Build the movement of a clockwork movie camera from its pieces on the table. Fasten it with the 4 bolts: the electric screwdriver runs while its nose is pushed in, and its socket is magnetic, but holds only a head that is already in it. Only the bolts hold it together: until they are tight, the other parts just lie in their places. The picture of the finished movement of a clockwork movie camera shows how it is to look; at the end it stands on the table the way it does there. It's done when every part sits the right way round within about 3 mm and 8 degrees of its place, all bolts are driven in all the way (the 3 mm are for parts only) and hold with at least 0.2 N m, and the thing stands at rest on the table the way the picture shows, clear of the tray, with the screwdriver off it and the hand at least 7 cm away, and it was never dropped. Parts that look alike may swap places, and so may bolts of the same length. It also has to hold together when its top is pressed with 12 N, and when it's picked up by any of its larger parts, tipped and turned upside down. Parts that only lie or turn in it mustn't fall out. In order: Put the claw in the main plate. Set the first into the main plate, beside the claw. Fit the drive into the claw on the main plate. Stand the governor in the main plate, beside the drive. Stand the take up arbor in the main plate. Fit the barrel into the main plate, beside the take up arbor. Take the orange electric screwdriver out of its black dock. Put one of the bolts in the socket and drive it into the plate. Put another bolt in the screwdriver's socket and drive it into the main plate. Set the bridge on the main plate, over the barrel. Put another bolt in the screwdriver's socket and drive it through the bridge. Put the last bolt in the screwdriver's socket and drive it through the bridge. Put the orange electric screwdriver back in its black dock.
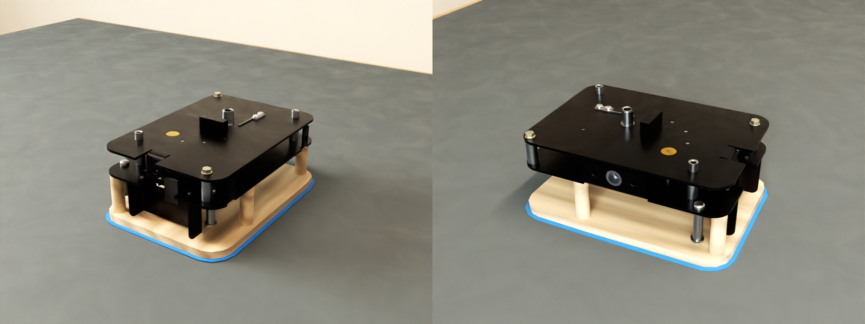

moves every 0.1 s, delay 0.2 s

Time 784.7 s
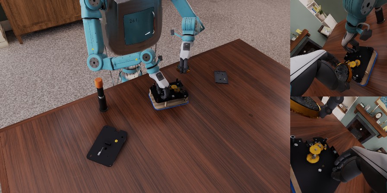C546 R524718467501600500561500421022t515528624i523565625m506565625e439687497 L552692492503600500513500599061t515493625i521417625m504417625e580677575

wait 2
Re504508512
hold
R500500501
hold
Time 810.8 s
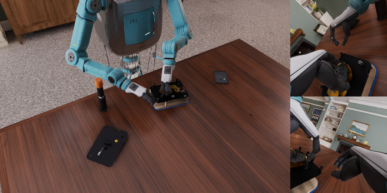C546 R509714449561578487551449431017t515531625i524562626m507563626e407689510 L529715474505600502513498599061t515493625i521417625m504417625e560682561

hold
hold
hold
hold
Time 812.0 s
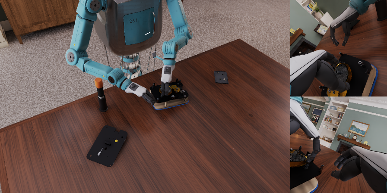C546 R509714449561578487551449431017t515531625i524562626m507563626e407689510 L529715474504600501512499599061t515493625i521417625m504417625e560682562

L500501500499501500500
L500501500499500500500
hold
hold
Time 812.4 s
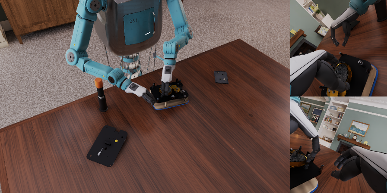C546 R509714449561578487551449431017t515531625i524562626m507563626e407689510 L529715474503600499513501599061t515493625i521417625m504417625e561683563

hold
hold
Le475512505
hold
hold
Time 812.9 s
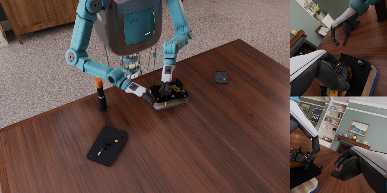C546 R510714449561578487551449431017t515531625i524562626m507563626e407689510 L529715474503600499513501599061t515493625i521418625m504417625e557685564

hold
hold
hold
hold
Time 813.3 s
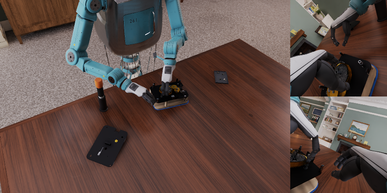C546 R509714449561578487551449431017t515531625i524562626m507563626e407689510 L529715474503600499513501599060t515493625i521418625m504417625e555686565

hold
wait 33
L500499500
L500498500
L500497499
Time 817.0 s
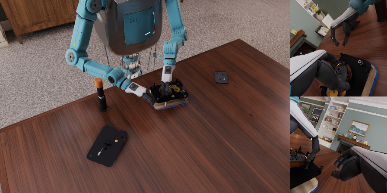C546 R509714449561578487551449431017t515531625i524562626m507563626e407689510 L529715474503600499513501599060t515493625i521418625m504417625e555686565

hold
hold
hold
hold
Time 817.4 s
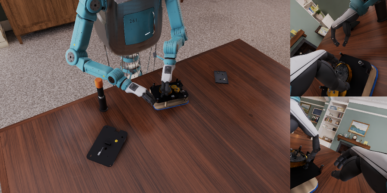C546 R509714449561578487551449431017t515531625i524562626m507563626e407689510 L529715474503600499513501599060t515493625i521417625m504417625e555686564

hold
hold
hold
hold
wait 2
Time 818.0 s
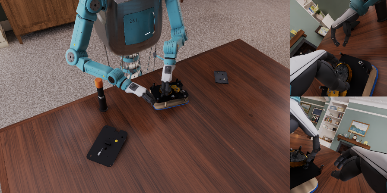C546 R509714449561578487551449431017t515531625i524562626m507563626e407689510 L529715474503600499513501599060t515493625i521417625m504417625e555686564

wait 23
L500499501501500499500
L499499501502501497500
L499499500502501495500
L499500500502501496500
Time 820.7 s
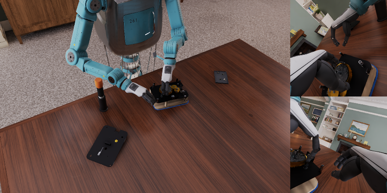C546 R509714449561578487551449431017t515531625i524562626m507563626e407689510 L529715474505600500514499599060t515493625i521417625m504417625e555685564

hold
L500500500501500499500
hold
L499500499
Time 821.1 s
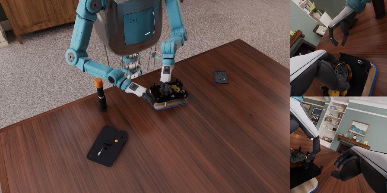C546 R509714449561578487551449431017t515531625i524562626m507563626e407689510 L529715474509600502514497599060t515493625i521417625m504417625e554684562

hold
L499500499
hold
hold
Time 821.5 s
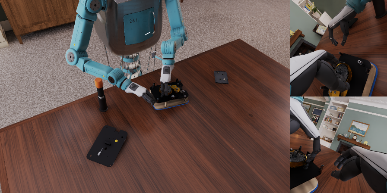C546 R509714449561578487551449431017t515531625i524562626m507563626e407689510 L529715474509600502514496599060t515493625i521418625m504417625e554684562

hold
hold
L499501500
hold
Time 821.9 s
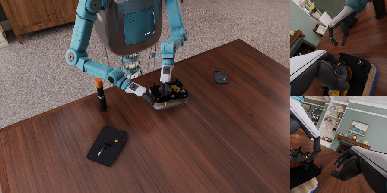C546 R509714449561578487551449431017t515531625i524562626m507563626e407689510 L529715474509600502514497599060t515493625i521418625m504417625e554684562

L500502500
hold
L500501500500500501500
L500501500499499501500
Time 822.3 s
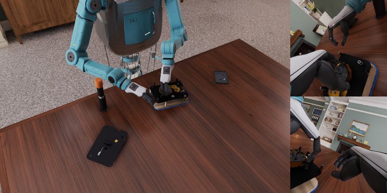C546 R509714449561578487551449431017t515531625i524562626m507563626e407689510 L529715474509600502514497599060t515493625i521418625m504417625e554684562

L500501500499500501500
L500501500499501501500
L500501500499502501500
L500501500499501501500
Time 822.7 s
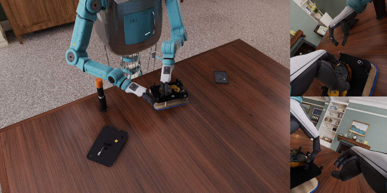C546 R509714449561578487551449431017t515531625i524562626m507563626e407689510 L529715474507600500514499599060t515493625i521418625m504417625e554685563

hold
L499501500500499500500
hold
hold
